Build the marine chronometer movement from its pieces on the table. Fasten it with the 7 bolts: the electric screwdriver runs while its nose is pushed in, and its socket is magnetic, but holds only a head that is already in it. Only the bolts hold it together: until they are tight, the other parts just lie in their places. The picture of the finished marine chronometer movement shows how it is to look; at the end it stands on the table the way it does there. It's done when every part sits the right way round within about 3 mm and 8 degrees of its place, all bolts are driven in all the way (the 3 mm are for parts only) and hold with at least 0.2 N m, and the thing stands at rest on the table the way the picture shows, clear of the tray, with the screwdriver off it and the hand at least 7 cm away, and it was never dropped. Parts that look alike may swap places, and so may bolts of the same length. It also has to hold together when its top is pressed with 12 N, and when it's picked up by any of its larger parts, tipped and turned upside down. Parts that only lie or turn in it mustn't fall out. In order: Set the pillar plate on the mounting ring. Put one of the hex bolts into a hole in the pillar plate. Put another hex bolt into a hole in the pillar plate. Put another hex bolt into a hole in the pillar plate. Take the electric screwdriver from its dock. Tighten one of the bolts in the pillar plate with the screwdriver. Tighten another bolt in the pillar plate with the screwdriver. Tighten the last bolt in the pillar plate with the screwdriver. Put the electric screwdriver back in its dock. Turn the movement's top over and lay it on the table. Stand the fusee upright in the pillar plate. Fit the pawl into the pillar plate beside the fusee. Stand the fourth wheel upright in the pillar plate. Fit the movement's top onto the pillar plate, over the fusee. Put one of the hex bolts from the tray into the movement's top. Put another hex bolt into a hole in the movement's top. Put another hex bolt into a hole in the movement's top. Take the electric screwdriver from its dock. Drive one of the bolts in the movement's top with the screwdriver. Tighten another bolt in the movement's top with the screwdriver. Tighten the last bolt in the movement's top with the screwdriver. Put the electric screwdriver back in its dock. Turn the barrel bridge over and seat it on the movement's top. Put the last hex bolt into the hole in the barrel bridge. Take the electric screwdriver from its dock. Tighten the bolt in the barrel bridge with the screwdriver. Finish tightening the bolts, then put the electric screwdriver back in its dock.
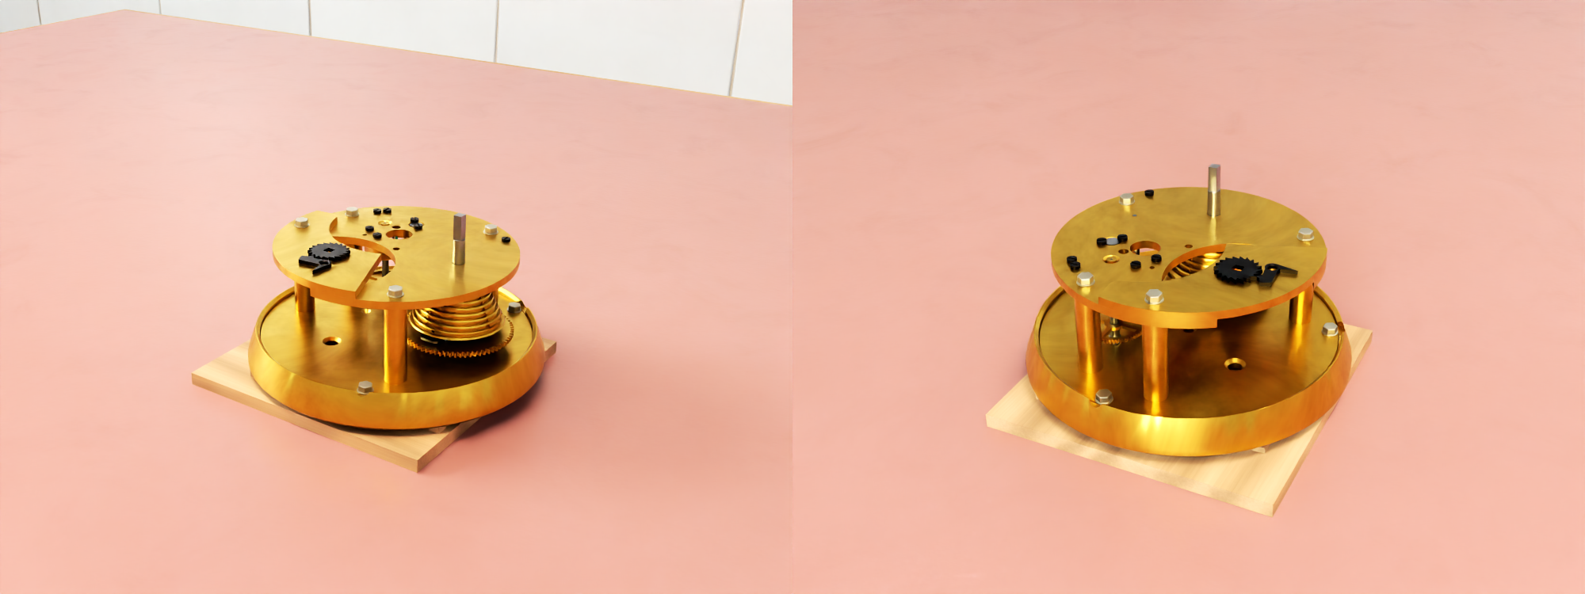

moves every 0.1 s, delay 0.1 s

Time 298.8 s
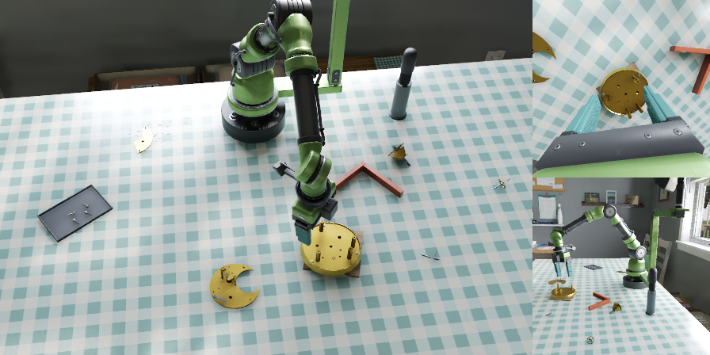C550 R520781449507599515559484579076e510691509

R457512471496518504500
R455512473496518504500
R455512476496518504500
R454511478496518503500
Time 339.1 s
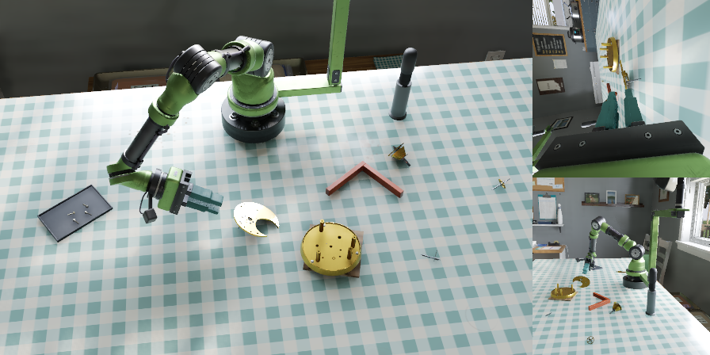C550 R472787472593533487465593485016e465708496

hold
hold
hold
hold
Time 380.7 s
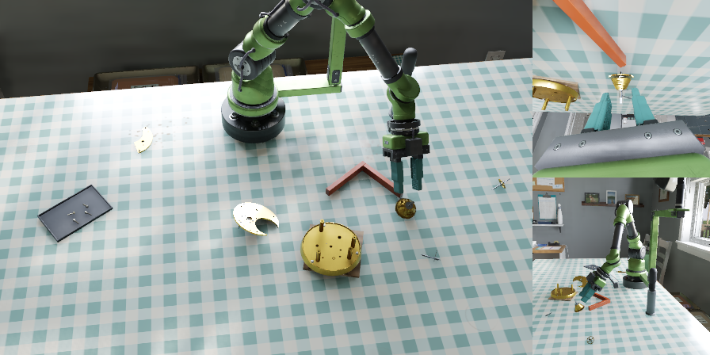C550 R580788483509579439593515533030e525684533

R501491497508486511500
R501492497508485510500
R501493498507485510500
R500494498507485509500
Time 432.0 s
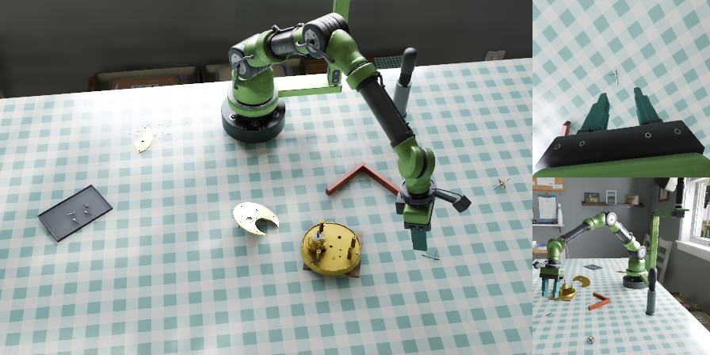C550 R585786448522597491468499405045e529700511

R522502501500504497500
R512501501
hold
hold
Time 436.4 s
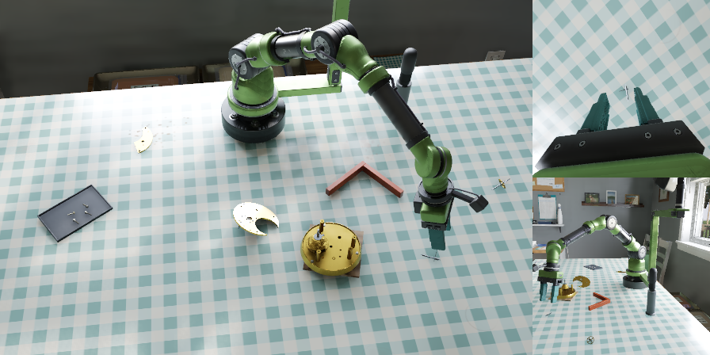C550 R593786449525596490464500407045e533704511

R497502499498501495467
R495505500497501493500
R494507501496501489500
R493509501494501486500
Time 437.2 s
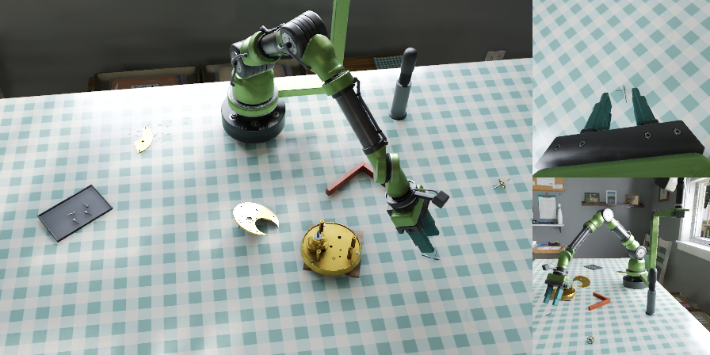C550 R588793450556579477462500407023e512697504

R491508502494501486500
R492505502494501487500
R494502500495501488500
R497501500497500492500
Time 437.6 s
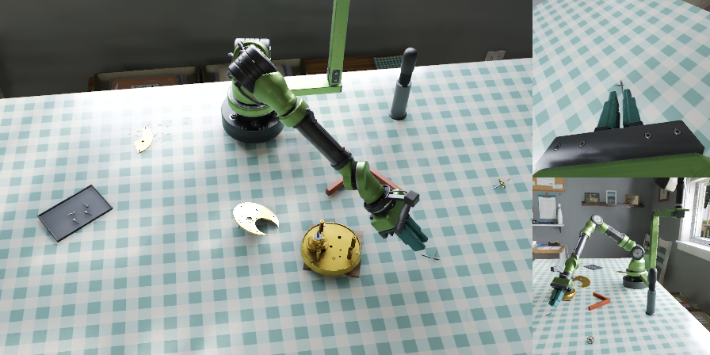C550 R584795451568567470461499408012e492706492

R498501500499500495500
hold
hold
hold
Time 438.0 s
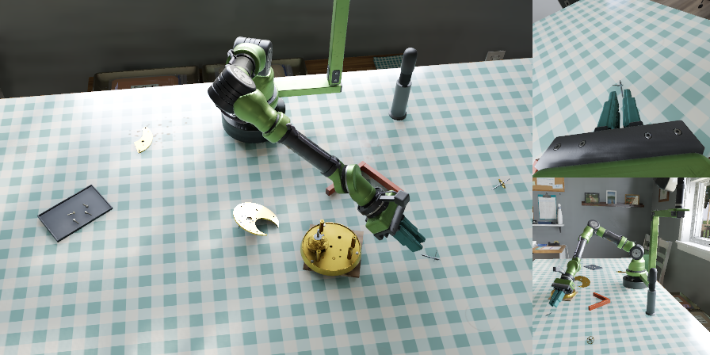C550 R584796451572562469460500408012e482714487

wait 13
R501500500
R502501499
R503503498
R506506497
R508507496499499500500
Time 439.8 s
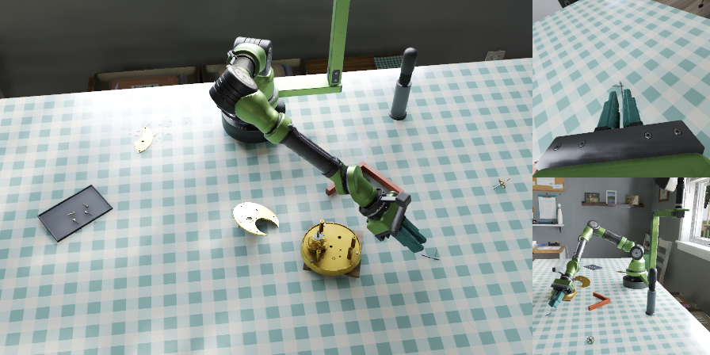C550 R585797450572562469460500408012e484716487

R509508496
R509508496
R508507496
R505505497
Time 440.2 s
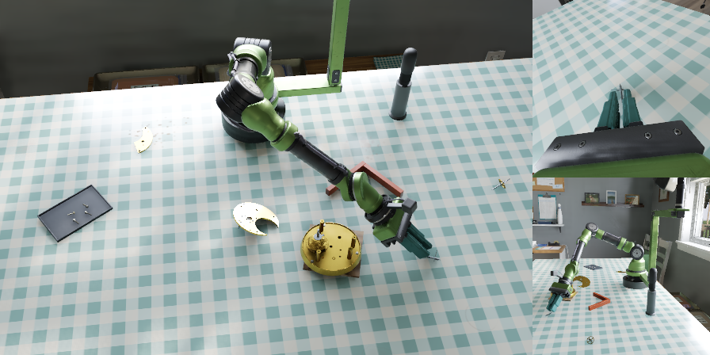C550 R589800448573561469461500408012e487719485

R503503498
hold
R503502500
R502502500500500500488
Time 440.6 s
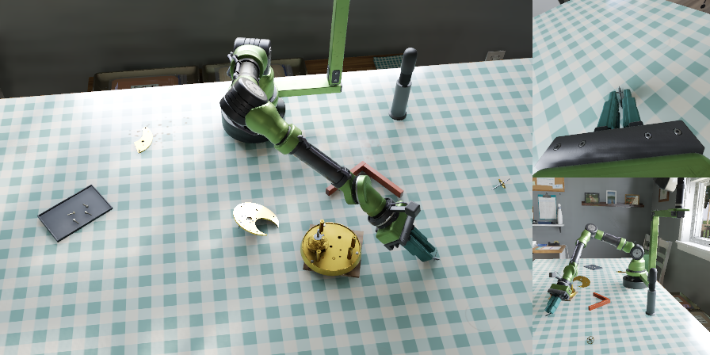C550 R589801448572562469461500408012e488720485

hold
hold
hold
hold
hold
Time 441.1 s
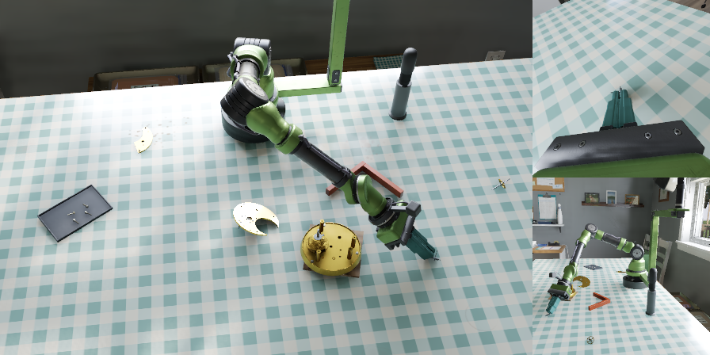C550 R590801448573562469461500408002e488720485

hold
hold
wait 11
R501500499
R501497499
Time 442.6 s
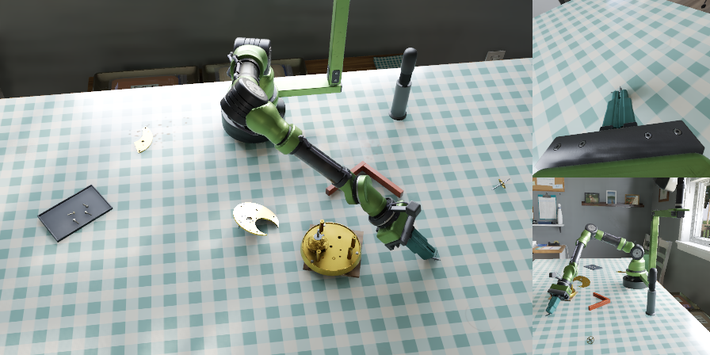C550 R590801448573562469461500408002e488720485

R500493499
R498488500498498501500
R497485500496495502500
R495485499494493503500
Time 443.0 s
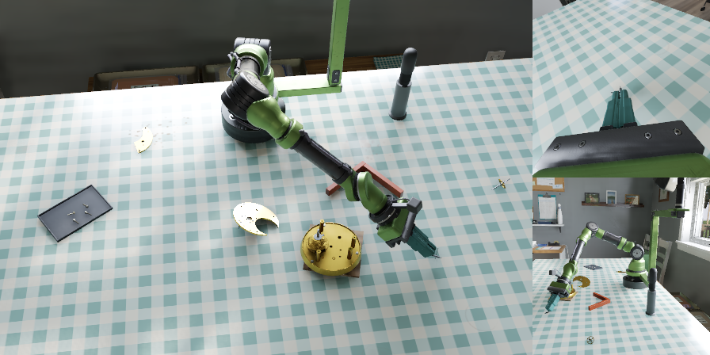C550 R589796448573562470464496407002e488715487

R493487498492490505500
R491490498490488506500
R491493498489487506500
R491495498488487506500
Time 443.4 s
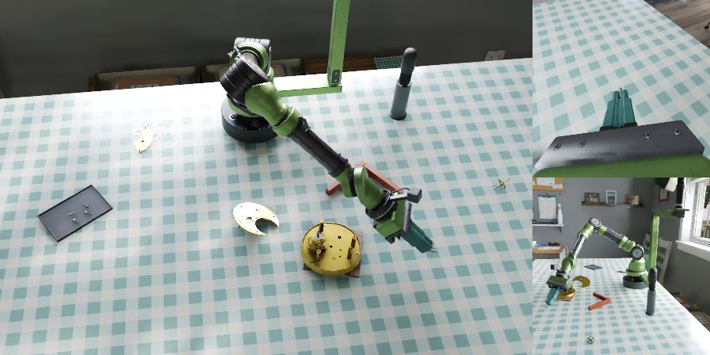C550 R586792447572563473479483404002e488710489

R491495498488487506500
R490496499489487506500
R490496499489486505500
R491495499488486505500
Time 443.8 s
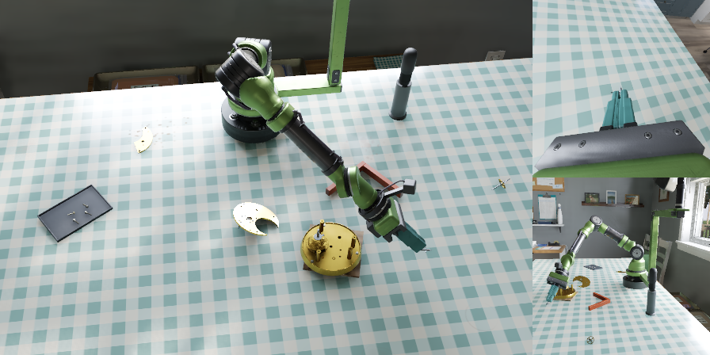C550 R582790446572565477504463407002e485707491

R491495498488486505500
R491495499489486505500
R490496498489486505500e489502500
R491496499489486505500
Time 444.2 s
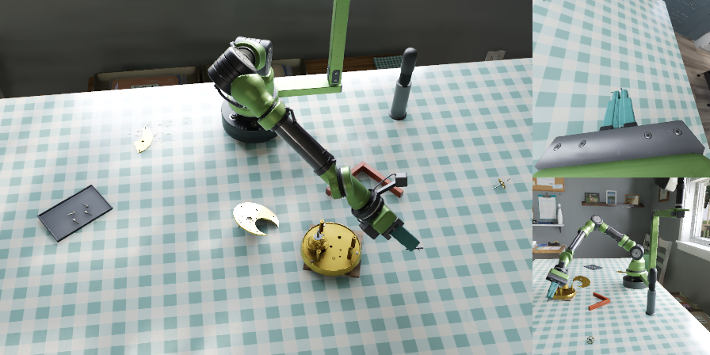C550 R578788446572566480523450417002e482707492

R491496499489487504500
R491495499488486504500
R490496499488486504500
R490497499489486504500
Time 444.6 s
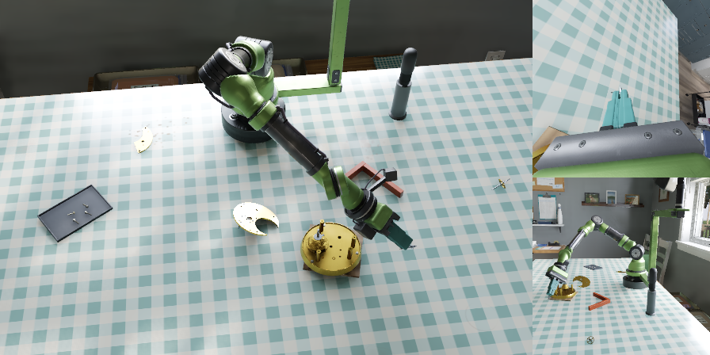C550 R573786445571568483545437436002e476708492

R490497499489486504500
R490497499489485503500
R491497499489485503500
R491497499489486503500
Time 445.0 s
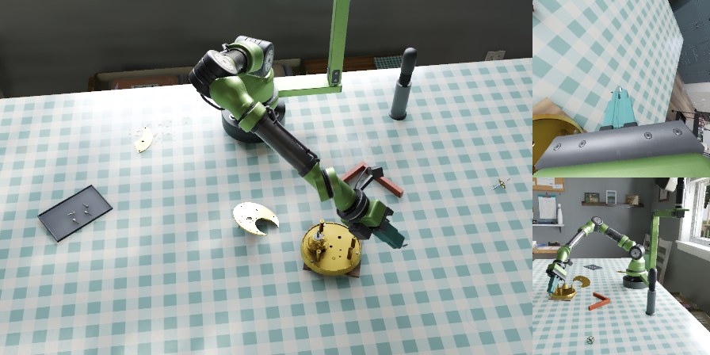C550 R569785445571569487558431456002e473709492

R491497499489486503500
R490497499489486503500
R491497499489485503500
R490497499489485502500
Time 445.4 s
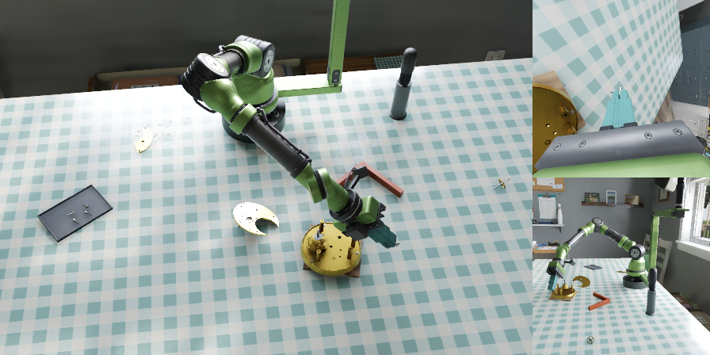C550 R565783444571570490568429482002e468711492

R491497500489485502500
R490497499488486502500
R491497499488486502500
R491497500489485502500
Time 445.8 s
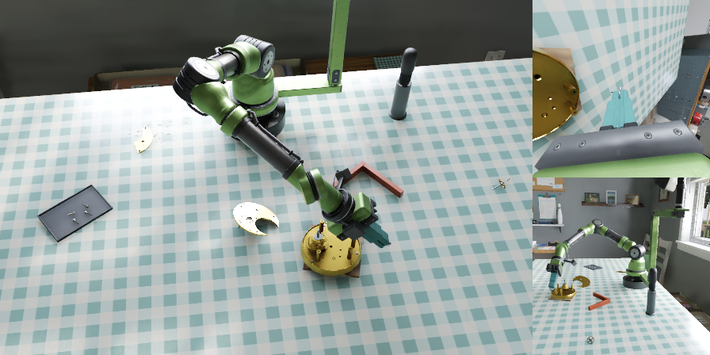C550 R561782444570571494571431511002e464713492

R492497500489485502500
R490498499489485501500e490511499
R491498500490485501500
R491498499490485501500
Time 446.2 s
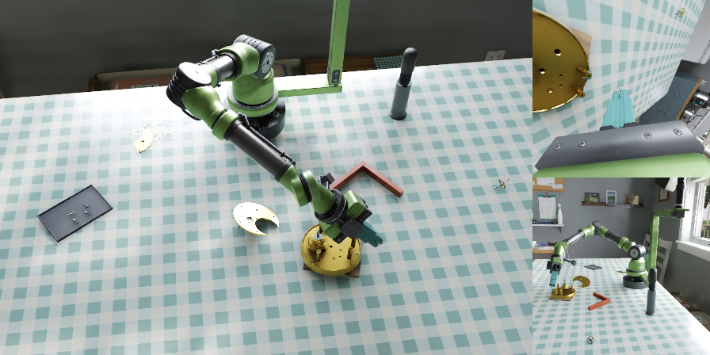C550 R557781444570572498567436538002e460717492

R491498499489485501500
R490499500489485500500
R490499500489485500500
R491499500489485500500
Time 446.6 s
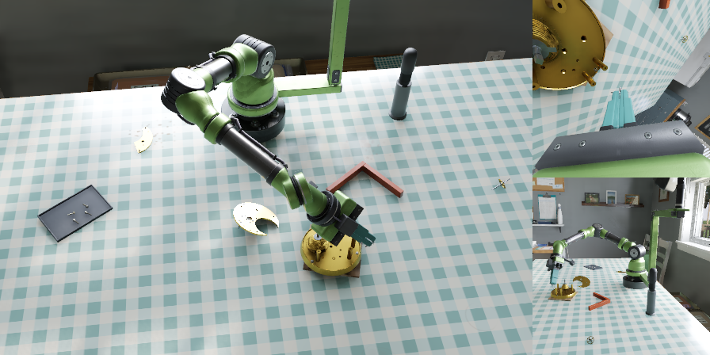C550 R553780443569572502556445562002e457720492

R491498501489485500500
R490499501489485500500
R490499500489485500500
R491499500489485500500
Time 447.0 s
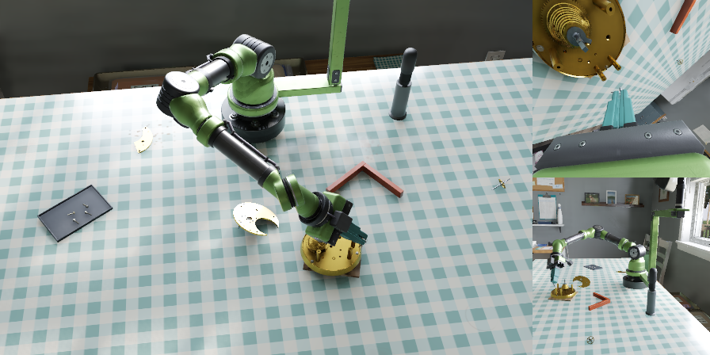C550 R549779444568573506539457582002e454723493

R491499500489485499500
R491499500489485499500
R491499500490485499500e495509500
R491500500490485499500
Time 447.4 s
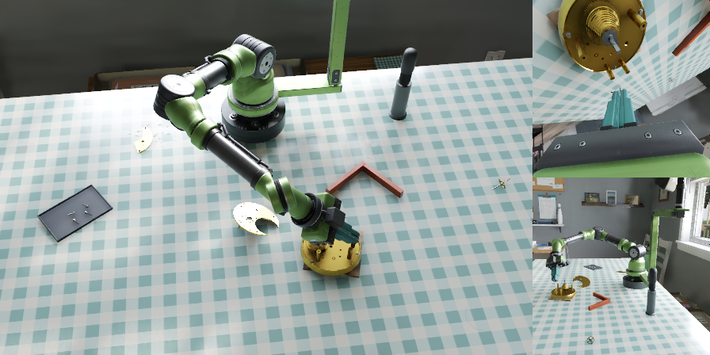C550 R544779444568573510515473595002e451726493

R491501500489485499500
R491501501489485499500
R491501501490485498500
R492503501490486498500
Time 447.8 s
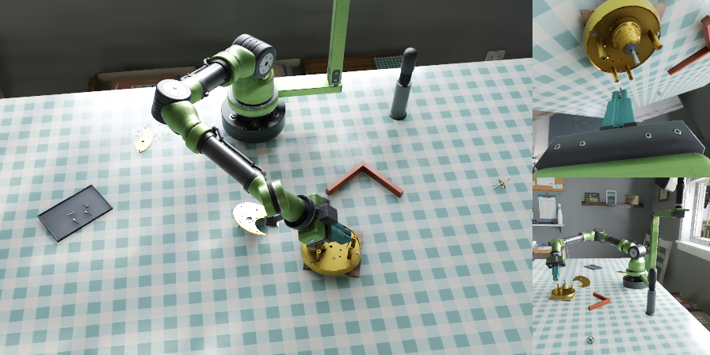C550 R541779444567573513495487599002e450728493

R493507501492488498500
R495513501494490499500
R497518500496494499500
R499519501498497500500
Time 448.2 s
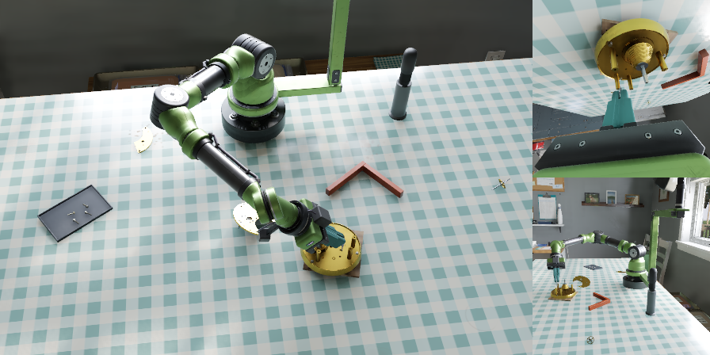C550 R538783444566573516478498598002e448732493

R500518501499499500500
R500514500e499510499
R500508500
R500503500
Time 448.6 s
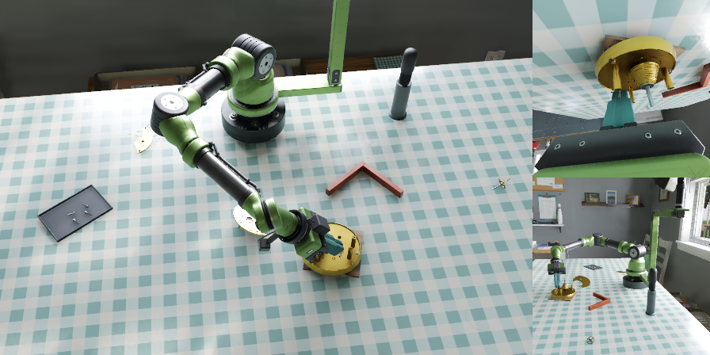C550 R538790444566573516477500597002e448737492

hold
hold
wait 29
R499501500
R499502500
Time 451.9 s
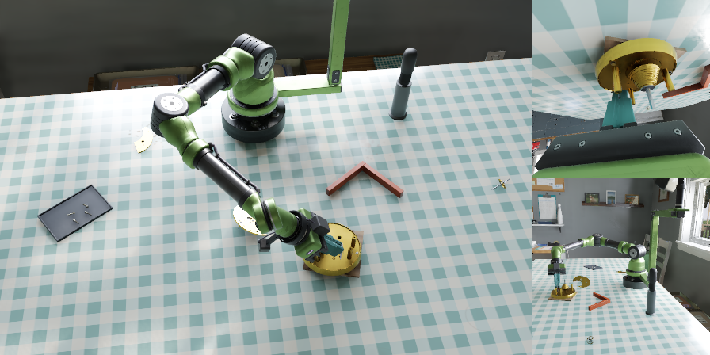C550 R538791444566573516477500597002e448737492

R499503500
R500503500
R500503500
R500502500
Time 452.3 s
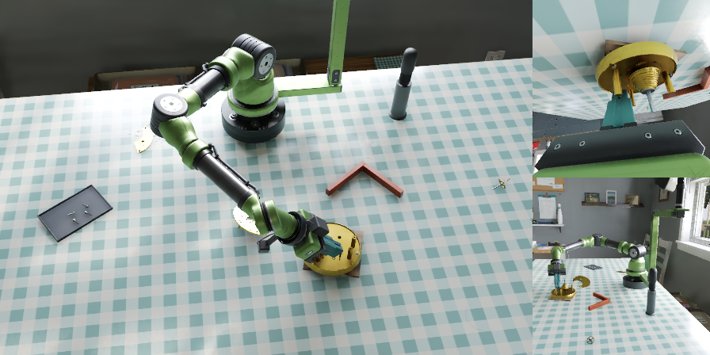C550 R538792444566573516477500597002e448737492

R500502500
R500502500
hold
hold
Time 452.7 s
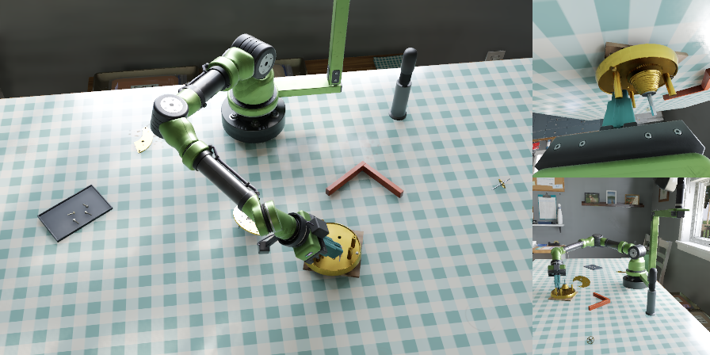C550 R538793444566573516477500597002e448738492

hold
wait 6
R500501500
hold
R500501500
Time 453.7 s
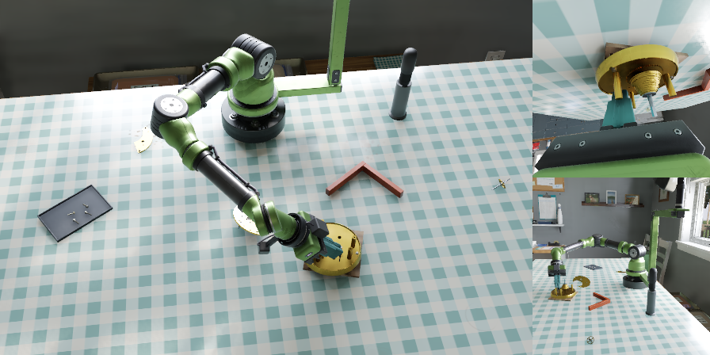C550 R538793444566573516477500597002e448738492

R500502500
hold
hold
R500502500
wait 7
R500502500500500500509
hold
hold
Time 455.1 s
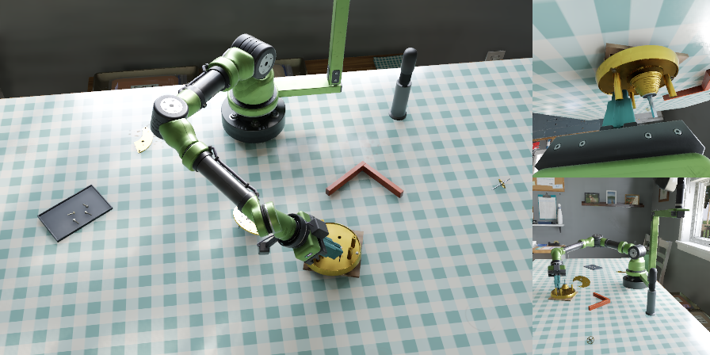C550 R538793444567573516477500597002e447738492

hold
R499501500500500501509
hold
R500501500500500500509
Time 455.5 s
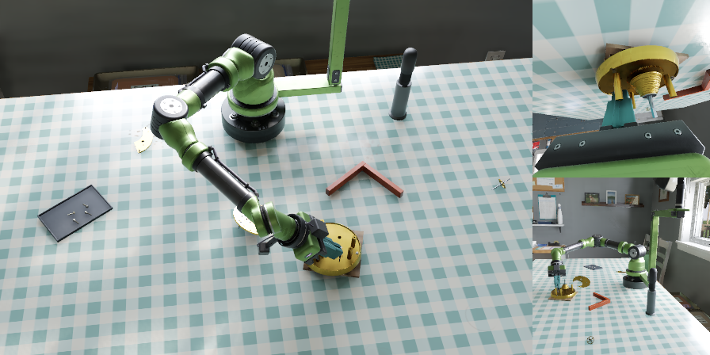C550 R538793444567573516477500597003e447738492

R500501500500500500500
R500500500500500500514
R500500500500500501507
R500499500500500500497
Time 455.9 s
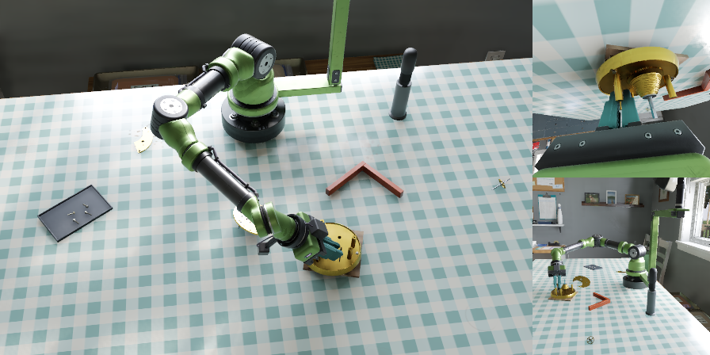C550 R537793444567573516477500597017e447738492

R498499500
R496496499
R495493499500500500497
R493491498
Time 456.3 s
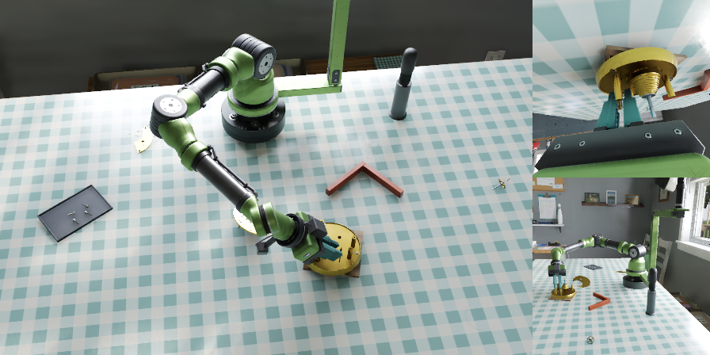C550 R536792444566573516477500597014e447737493

R492490498
R492491498
R493493498500500500497
R495496499
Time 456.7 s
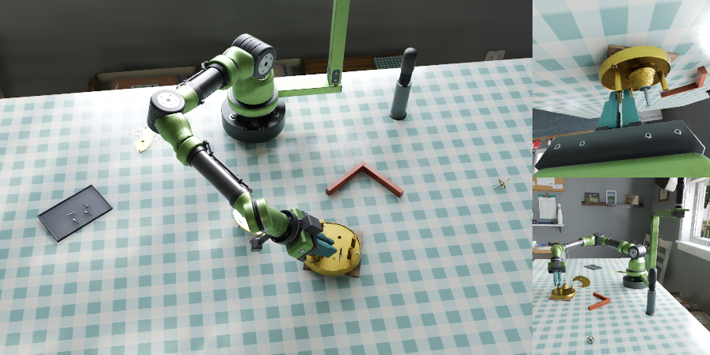C550 R533789443567573516477500597011e446736494

R498498500500500500504
hold
hold
hold
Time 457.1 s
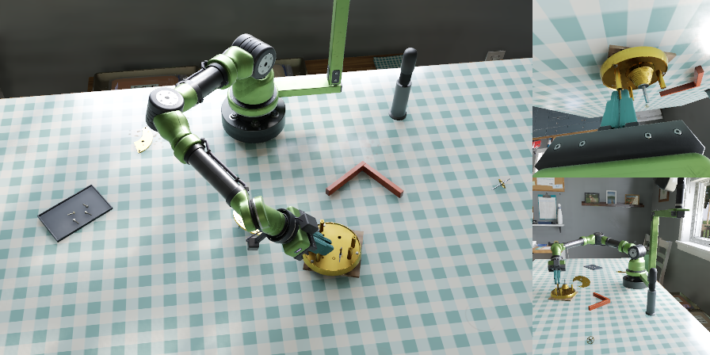C550 R532787443567573516477500597005e445735494

hold
hold
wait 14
R500499500501501501500
R500498500502503502500
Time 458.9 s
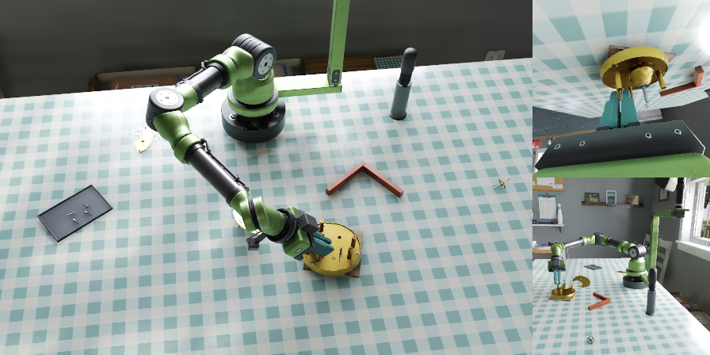C550 R532787443567573516477500597008e445735494

R501496500504505502500
R501494500506507503500
R502493500509510505500
R502492500510513506500e505490500
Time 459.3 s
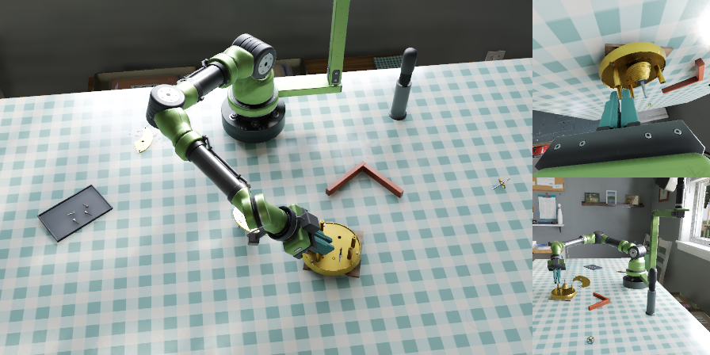C550 R532786443565574515484493599008e446732494

R501492500510514506500
R500493501511514505500
R501493501511514505500
R501494501510514506500
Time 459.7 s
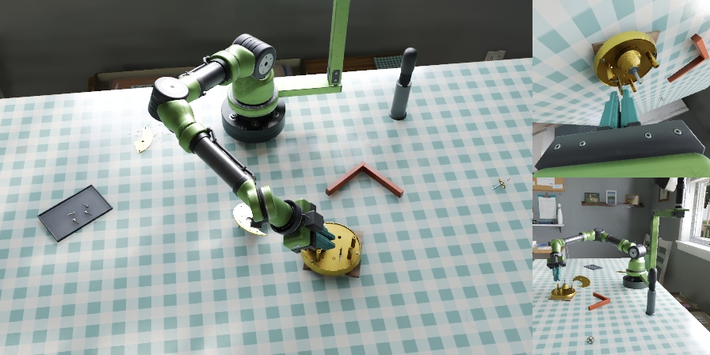C550 R533782443561578515508475597008e449726494

R501495501510514506500
R501496501510514506500
R500496500510515506500
R500496500509515505500
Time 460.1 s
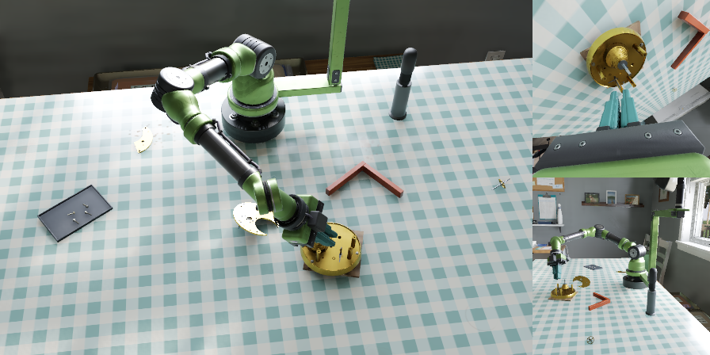C550 R533780444557581514529464589008e451721495

R501496500509515505500
R502496500509515506500
R501496500509515506500
R500497500509515505500
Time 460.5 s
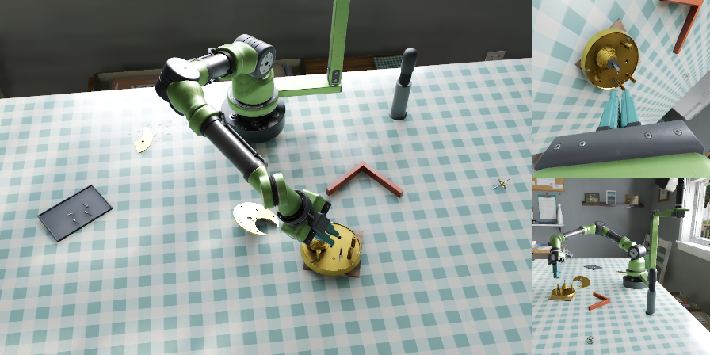C550 R534778444553584513551456574008e455716496

R501497501509515505500
R501497501508515506500e507492501
R501497501508515506500
R501498501508516505500
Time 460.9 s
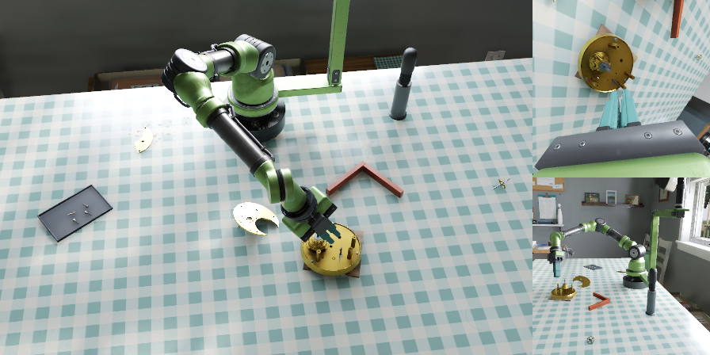C550 R534777444548587512572453551008e459710497

R501499500508516505500
R501499500507516505500
R501499500507516505500
R501498501507516505500
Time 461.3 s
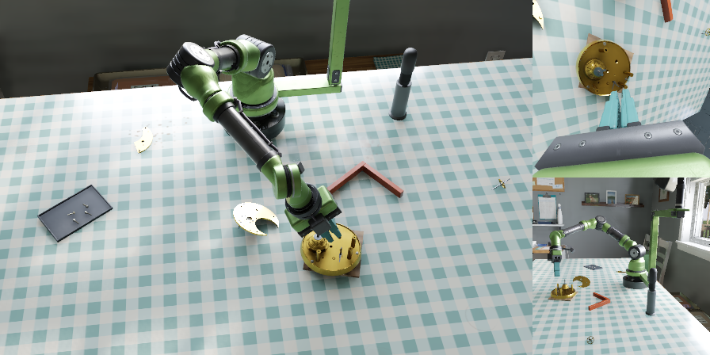C550 R534776444544589510585455526008e463706498

R500498501507516505500
R500499501507516505500
R501499501507517505500
R501499501506517505500
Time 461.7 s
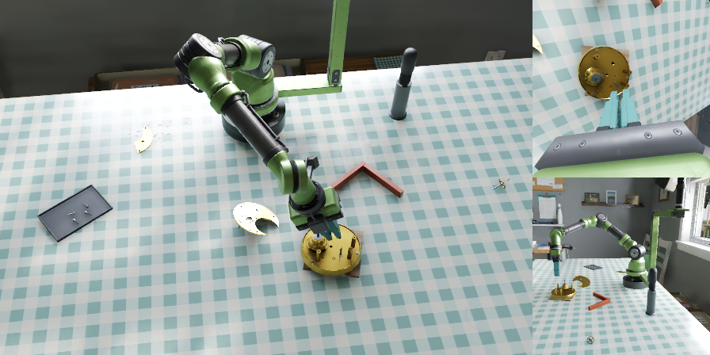C550 R534776444540591510591459503008e466703498

R501500501506516505500
R500500500506516505500
R501499500505517505500e507495502
R501500501505517505500
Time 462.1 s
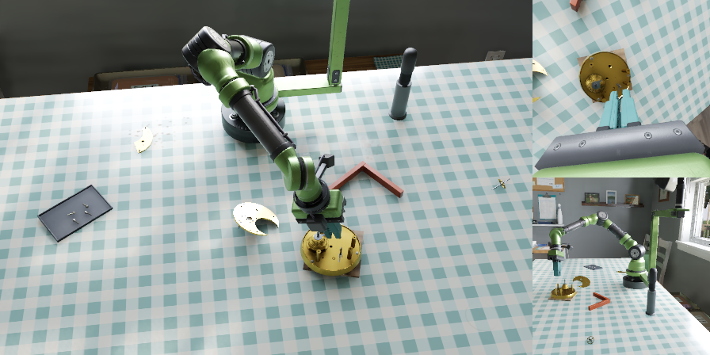C550 R535775445535593509591469473008e471699500

R501500501505517504500
R501500501505517504500
R501501500505517505500
R501501500505517505500
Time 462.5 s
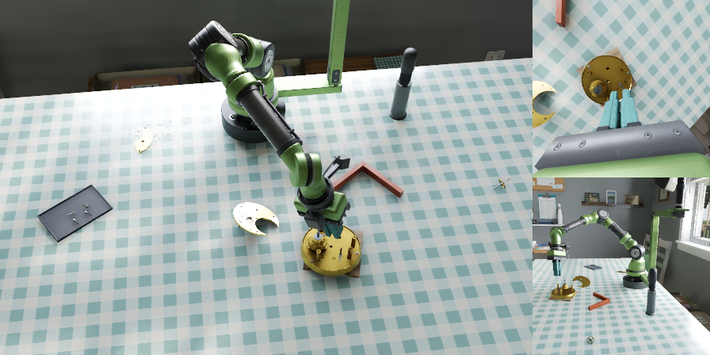C550 R535775445531595507584476451008e473698501

R501500500504518504500
R501500501504518504500
R501501501504517505500
R500501501504517505500
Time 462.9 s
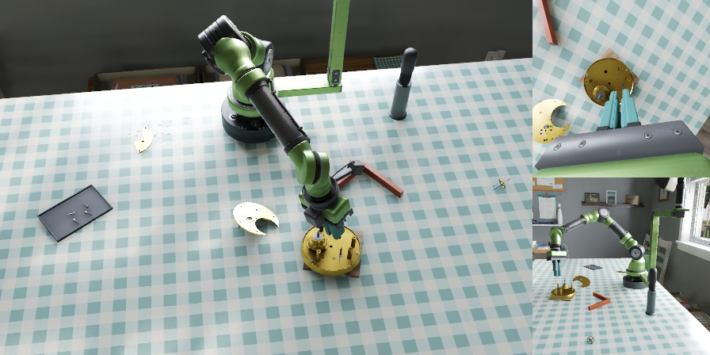C550 R536776445526596506569486429008e478695502

R501501501503517504500
R501502500503518504500e506498501
R501502500503518504500
R501502500503518504500
